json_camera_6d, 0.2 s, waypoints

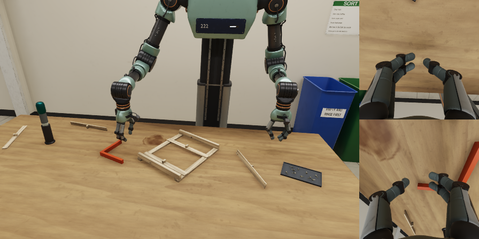R -254 74 1096, -3 85 52, -41 47 -78, 40, tips 0 -29 145, 12 28 147, -12 28 147. L 460 82 1087, 0 90 44, -99 -5 11, 16, tips 0 17 146, 12 -16 146, -12 -16 146. Base. Camera 605, 1 -90 -43
{"right": {"position": [-0.254, 0.074, 1.096], "rotation": [0.910, 0.240, -0.340, -0.415, 0.466, -0.781], "gripper": 0.040, "thumb": [0.000, -0.029, 0.145], "index": [0.012, 0.028, 0.147], "middle": [-0.012, 0.028, 0.147]}, "left": {"position": [0.460, 0.082, 1.087], "rotation": [-0.127, 0.436, -0.891, -0.992, -0.054, 0.115], "gripper": 0.016, "thumb": [0.000, 0.017, 0.146], "index": [0.012, -0.016, 0.146], "middle": [-0.012, -0.016, 0.146]}, "base": [0.000, 0.000, 0.000]}

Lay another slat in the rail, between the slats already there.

{"right": {"position": [-0.290, 0.061, 1.122], "rotation": [0.694, 0.412, -0.591, -0.719, 0.360, -0.595], "gripper": 0.040, "thumb": [0.000, -0.030, 0.145], "index": [0.012, 0.028, 0.146], "middle": [-0.012, 0.028, 0.147]}, "left": {"position": [0.460, 0.082, 1.087], "rotation": [-0.127, 0.436, -0.891, -0.992, -0.054, 0.115], "gripper": 0.016, "thumb": [0.000, 0.018, 0.146], "index": [0.012, -0.016, 0.146], "middle": [-0.012, -0.016, 0.146]}, "base": [0.000, 0.000, 0.000]}
